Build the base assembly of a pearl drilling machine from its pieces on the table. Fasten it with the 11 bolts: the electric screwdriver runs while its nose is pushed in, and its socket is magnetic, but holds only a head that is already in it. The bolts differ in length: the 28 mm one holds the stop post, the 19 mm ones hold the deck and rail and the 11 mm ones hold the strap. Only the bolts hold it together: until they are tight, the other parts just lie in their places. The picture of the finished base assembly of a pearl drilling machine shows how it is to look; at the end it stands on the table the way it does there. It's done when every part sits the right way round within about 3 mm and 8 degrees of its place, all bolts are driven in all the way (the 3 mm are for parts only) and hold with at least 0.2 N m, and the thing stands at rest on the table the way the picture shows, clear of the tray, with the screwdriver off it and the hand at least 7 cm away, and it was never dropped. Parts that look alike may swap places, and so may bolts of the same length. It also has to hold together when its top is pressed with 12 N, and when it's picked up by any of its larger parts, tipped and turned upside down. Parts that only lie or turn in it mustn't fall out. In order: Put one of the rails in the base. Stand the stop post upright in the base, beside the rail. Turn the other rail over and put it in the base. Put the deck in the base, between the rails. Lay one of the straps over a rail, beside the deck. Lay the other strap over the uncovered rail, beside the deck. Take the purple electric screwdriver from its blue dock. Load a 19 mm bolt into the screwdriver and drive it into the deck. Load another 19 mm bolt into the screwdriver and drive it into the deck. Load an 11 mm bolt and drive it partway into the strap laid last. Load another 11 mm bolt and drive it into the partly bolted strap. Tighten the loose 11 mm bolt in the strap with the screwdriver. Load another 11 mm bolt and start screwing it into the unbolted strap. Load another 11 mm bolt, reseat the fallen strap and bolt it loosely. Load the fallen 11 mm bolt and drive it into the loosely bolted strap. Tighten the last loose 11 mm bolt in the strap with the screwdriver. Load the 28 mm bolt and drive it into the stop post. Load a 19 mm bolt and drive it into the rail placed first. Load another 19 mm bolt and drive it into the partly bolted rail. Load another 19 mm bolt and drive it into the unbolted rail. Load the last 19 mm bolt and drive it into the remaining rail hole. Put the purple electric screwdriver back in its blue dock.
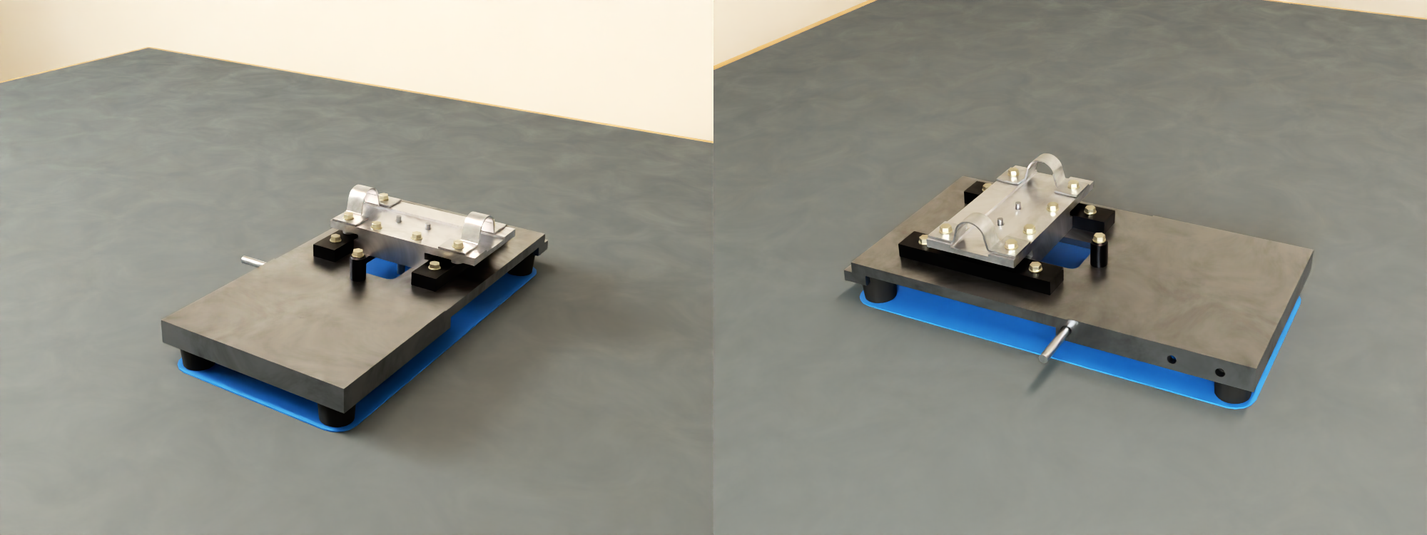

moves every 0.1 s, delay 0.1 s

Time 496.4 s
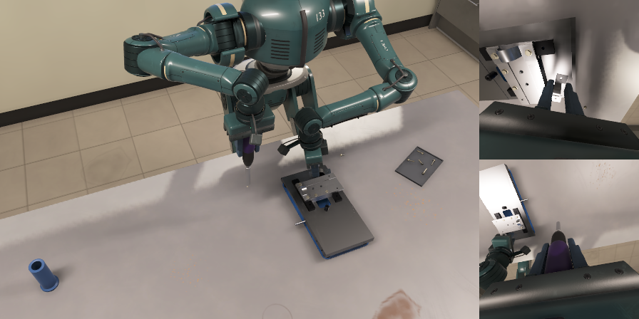C549 R505705431498600506407500464035e442657465 L559764462521598500498501600022e615704494

L502504501
hold
hold
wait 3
L500500500500500500478
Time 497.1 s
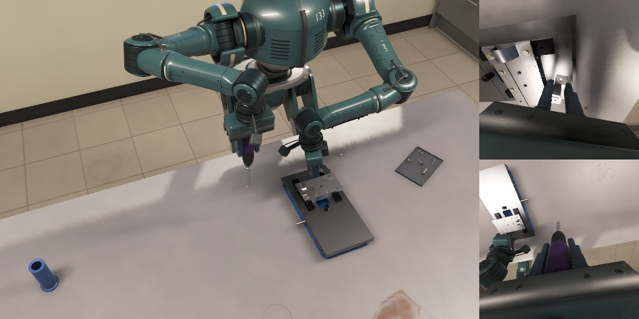C549 R505705431498600506407500464035e442657465 L560765462521598500498501600022e616704494

hold
hold
hold
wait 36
L499498500
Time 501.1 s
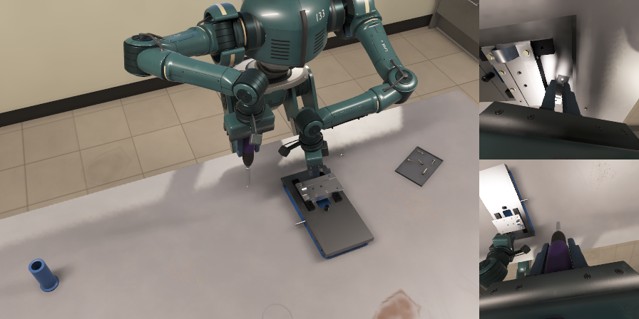C549 R505705431498600506407500464035e442657465 L560765462521598500498501600013e616704494

L498491502
L498483504499498500500
L500479502497488501500
L502479498495475503500e507489499
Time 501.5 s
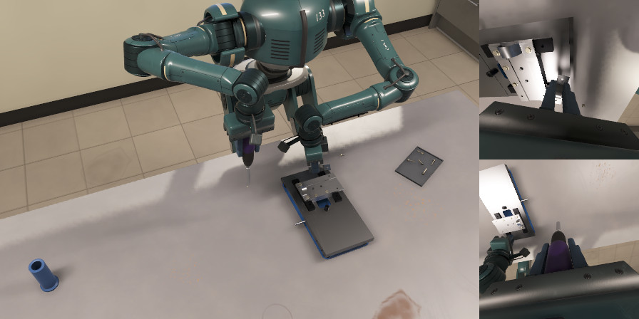C549 R505705431498600506407500464035e442657465 L559760463521598499495502600013e616703494

L506484494494465505500e510487500
L509488490493460505500
L511491488494458505500
L512493487494457505500
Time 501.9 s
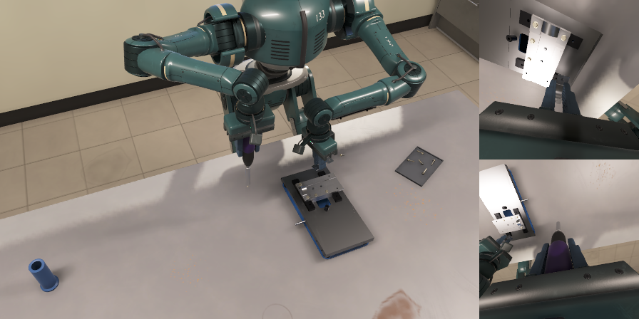C549 R505705431498600506407500464035e442658465 L562754460515599500445509583013e620699494

L513495487494457505500
L513498487495457505500
L513499487496456505500
L513500487497457505500
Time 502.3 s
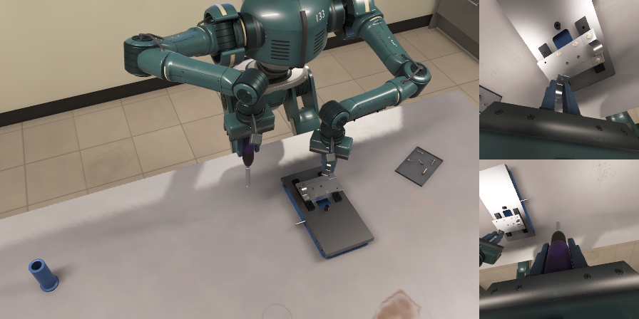C549 R505705431498600506407500464035e442658465 L567752454507600500405507531013e625701497

L512502488498461504500
L511503489498466504500
L508506491499474503500
L504509495500483502500
